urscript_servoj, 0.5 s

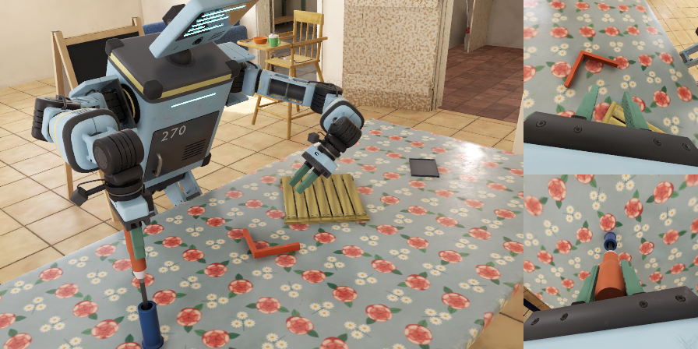R joints 143 47 -120 53 -69 90 106, 603 -498 251, 0 1 -100, -97 26 1, 34. L joints 102 36 -79 84 -57 74 -75, 513 82 139, -31 -67 -67, -91 42 0, 40. Torso joints 389. Base. Camera 1411 -914 810, -65 62 -43, 70 71 -4
servoj([2.4886, 0.8281, -2.0997, 0.9282, -1.2100, 1.5780, 1.8581]) # right
rq_move(176) # right
servoj([1.7801, 0.6305, -1.3737, 1.4605, -1.0003, 1.2951, -1.3070]) # left
rq_move(162) # left
set_torso([0.389])
set_base([0.000, 0.000, 0.0000])

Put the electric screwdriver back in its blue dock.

servoj([2.3780, 0.8651, -2.0969, 0.9957, -1.2327, 1.4461, 1.8869]) # right
rq_move(255) # right
servoj([1.7798, 0.6316, -1.3735, 1.4619, -1.0002, 1.2948, -1.3071]) # left
